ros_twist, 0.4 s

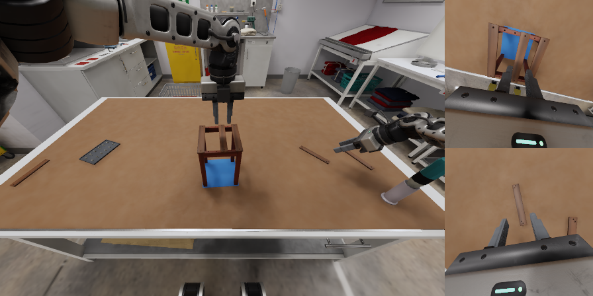R 563 -487 103, 44 37 -82, 65 -76 0, 46. L 513 -2 269, -1 0 -100, 7 -100 0, 27. Base. Head 0 44. Camera 122 0 524, 72 0 -70, 0 -100 0

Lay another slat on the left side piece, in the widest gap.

right_twist: {linear: {x: 0.053, y: 0.066, z: 0.002}, angular: {x: 0.00, y: 0.00, z: 0.12}}
right_gripper: {position: 0.046}
left_twist: {linear: {x: -0.001, y: 0.057, z: 0.000}, angular: {x: 0.00, y: 0.00, z: 0.12}}
left_gripper: {position: 0.027}
cmd_vel: {linear: {x: 0.000, y: 0.000}, angular: {z: 0.181}}
head: {pan: 0.00, tilt: 0.00}
